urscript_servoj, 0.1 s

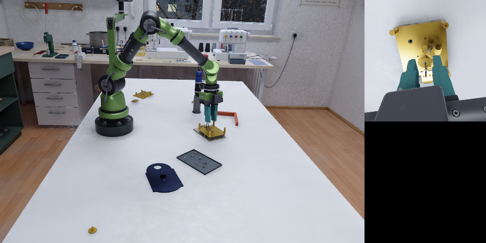R joints 24 30 26 104 -40 56 61, 431 -45 78, 6 -11 -99, -87 -49 0, 23. Camera 222 -1189 571, 7 91 -41, 100 -5 4
servoj([0.4118, 0.5189, 0.4551, 1.8128, -0.7036, 0.9854, 1.0718])
rq_move(191)

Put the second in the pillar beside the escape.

servoj([0.3922, 0.4628, 0.4406, 1.9424, -0.7163, 0.7699, 1.2196])
